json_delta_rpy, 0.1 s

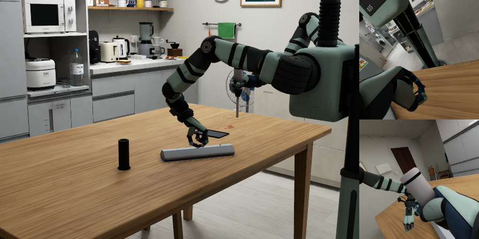R 419 -32 1053, -24 94 -26, 96 26 5, 0, tips 14 43 99, 18 45 104, 4 34 99, -9 39 99. L 442 173 844, -13 25 -96, 82 57 4, 0, tips 15 -33 90, 16 -44 91, 6 -38 53, -9 -36 48. Base. Camera -524 1474 1326, 61 -76 -23, -78 -63 1

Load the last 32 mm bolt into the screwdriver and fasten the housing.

{"right": {"position": {"x": -9.4, "y": 9.5, "z": -9.8}, "rotation": {"roll": -2.1, "pitch": -1.5, "yaw": 3.2}}, "left": {"position": {"x": 0.8, "y": -2.8, "z": -1.8}, "rotation": {"roll": -0.2, "pitch": 0.1, "yaw": 3.3}}}
